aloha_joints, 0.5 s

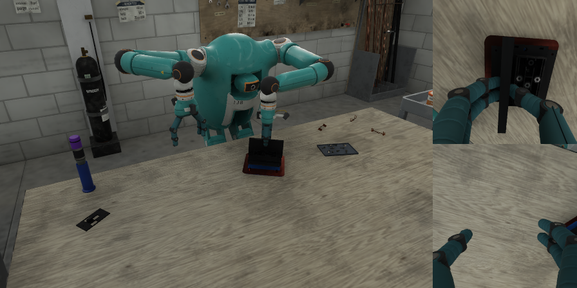R joints 79 99 -51 109 102 -89 -76, 440 -403 184, 0 0 -100, -31 95 0, 99, tips 0 -59 145, 12 58 147, -12 58 147. L joints 106 25 -75 89 -96 87 51, 452 -78 90, 2 -2 -100, 82 -57 3, 7, tips 0 11 145, 12 -12 146, -12 -13 146. Torso joints 417. Base. Camera 1363 -690 664, -81 35 -47, 41 91 -3
[1.844, 0.434, -1.302, 1.550, -1.677, 1.523, 0.897, 0.05, 0.000, 0.011, 0.145, 0.012, -0.012, 0.146, -0.012, -0.013, 0.146, 1.372, 1.732, -0.895, 1.904, 1.773, -1.549, -1.321, 0.79, 0.000, -0.059, 0.145, 0.012, 0.058, 0.147, -0.012, 0.058, 0.147, 0.417, 0.000, 0.000, 0.000]

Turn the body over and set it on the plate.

[1.832, 0.406, -1.325, 1.518, -1.693, 1.519, 0.891, 0.00, 0.000, -0.017, 0.128, 0.012, 0.013, 0.133, -0.012, 0.011, 0.134, 1.372, 1.732, -0.895, 1.905, 1.773, -1.549, -1.321, 0.79, 0.000, -0.059, 0.145, 0.012, 0.058, 0.146, -0.012, 0.058, 0.146, 0.417, 0.000, 0.000, 0.000]
